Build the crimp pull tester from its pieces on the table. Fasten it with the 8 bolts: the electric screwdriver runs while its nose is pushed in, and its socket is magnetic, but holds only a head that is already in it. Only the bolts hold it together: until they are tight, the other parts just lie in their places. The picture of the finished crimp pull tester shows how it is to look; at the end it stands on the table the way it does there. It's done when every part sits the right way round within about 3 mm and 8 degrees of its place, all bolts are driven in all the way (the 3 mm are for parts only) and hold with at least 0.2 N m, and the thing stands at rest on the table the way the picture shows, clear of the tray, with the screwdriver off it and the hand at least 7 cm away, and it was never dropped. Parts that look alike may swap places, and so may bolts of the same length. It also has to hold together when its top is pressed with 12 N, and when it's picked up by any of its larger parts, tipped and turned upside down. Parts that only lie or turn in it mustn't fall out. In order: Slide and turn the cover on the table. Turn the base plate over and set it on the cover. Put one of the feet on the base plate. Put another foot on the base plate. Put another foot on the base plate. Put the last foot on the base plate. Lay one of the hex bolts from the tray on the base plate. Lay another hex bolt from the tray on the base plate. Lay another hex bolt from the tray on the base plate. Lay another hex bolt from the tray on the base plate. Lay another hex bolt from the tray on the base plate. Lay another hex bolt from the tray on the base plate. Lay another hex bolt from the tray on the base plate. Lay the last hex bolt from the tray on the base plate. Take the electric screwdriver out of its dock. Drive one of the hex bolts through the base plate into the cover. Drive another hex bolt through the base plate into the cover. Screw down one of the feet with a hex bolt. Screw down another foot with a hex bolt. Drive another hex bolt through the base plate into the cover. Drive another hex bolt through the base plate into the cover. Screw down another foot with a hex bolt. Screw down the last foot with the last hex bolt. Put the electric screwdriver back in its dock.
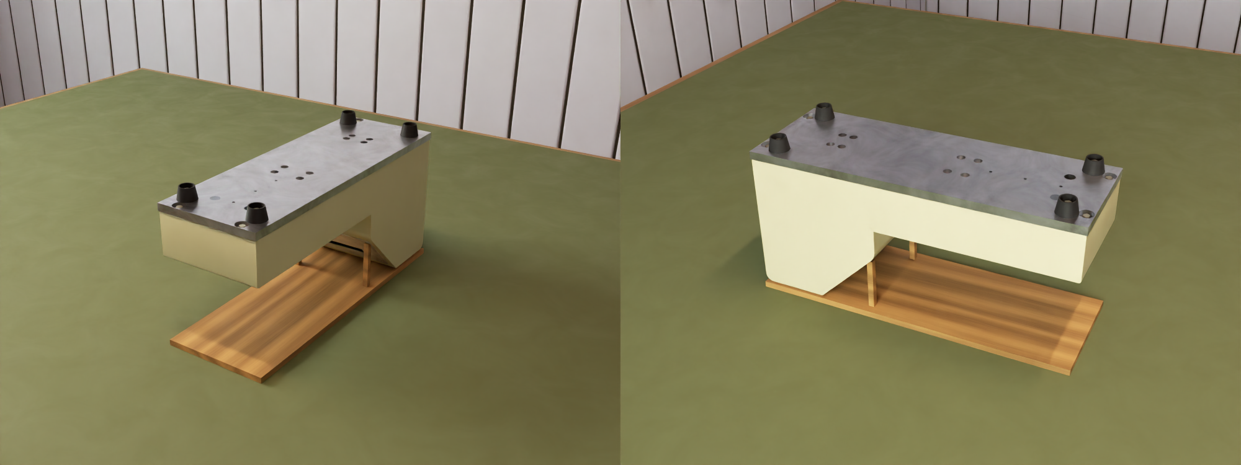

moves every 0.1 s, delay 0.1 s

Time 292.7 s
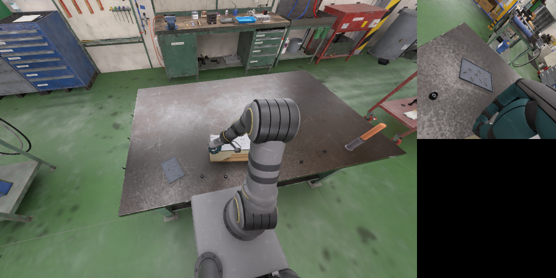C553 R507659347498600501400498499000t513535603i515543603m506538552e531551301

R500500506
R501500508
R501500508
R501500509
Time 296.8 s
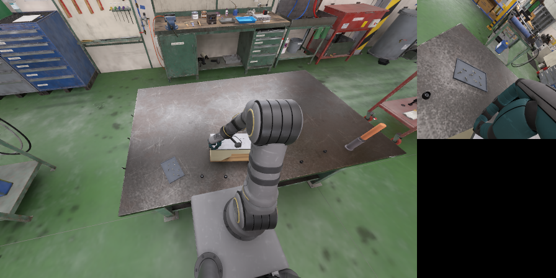C553 R507653351498600501400498499000t514536602i515542603m506538552e531550299

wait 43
R502500501
R509497505
R520493509
R534489516
R545486522
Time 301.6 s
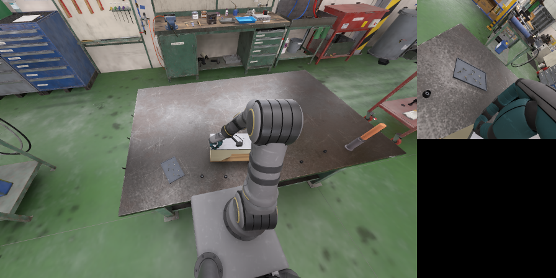C553 R510653352498600501400498499000t514536602i515542603m506538552e532550300

R552487527
R555489529
R556493530
R556496530
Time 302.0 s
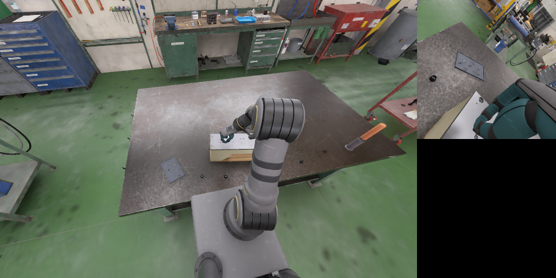C553 R527648361498600501400498499000t514536602i515542603m506538552e537554305

R556498531500499500500
R557500531
R557501531
R557503531
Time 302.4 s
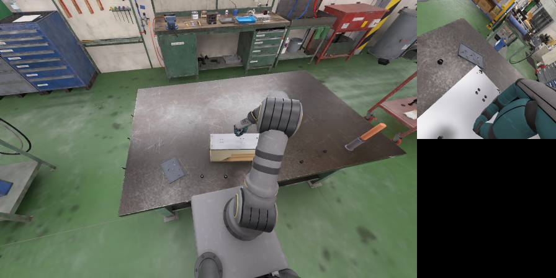C553 R545647371498600501400498498000t514536602i515542603m506538552e544562314

R557506530
R556509529
R551513525
R545516522
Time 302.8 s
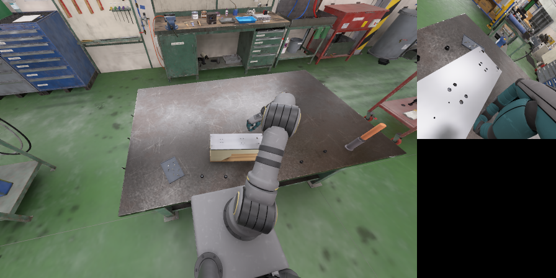C554 R564651380497600501400497497000t514536602i515542603m506538552e555578322

R533518515
R522518510
R512518505
R506518501
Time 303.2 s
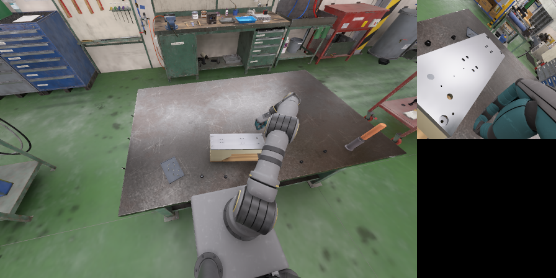C554 R575656385497600501400497497000t514536602i515542603m506538552e560588325

R503514500
hold
hold
hold
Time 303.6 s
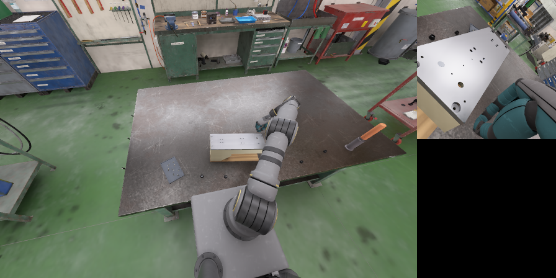C554 R576661385498600501400498497000t514536602i515542603m506538552e562592326

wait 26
R499500499
R499500496
R499500493e495492500
R500500491
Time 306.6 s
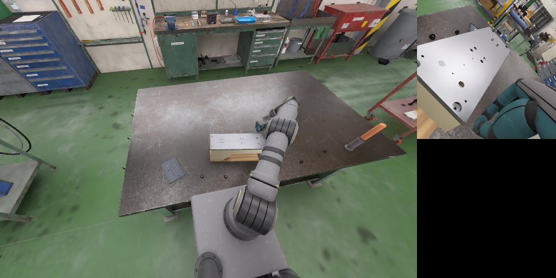C554 R576661385498600501400498497000t514536602i515542603m506538552e561590325

R500499493
R500499495
R500499497
R500499497
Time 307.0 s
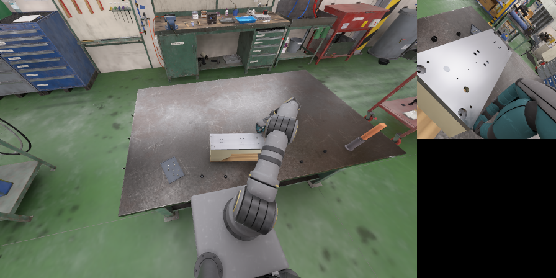C554 R576661382498600501400498497000t514536602i515542603m506538552e560588325

R500497497
R501497497
R500498496
R500499497
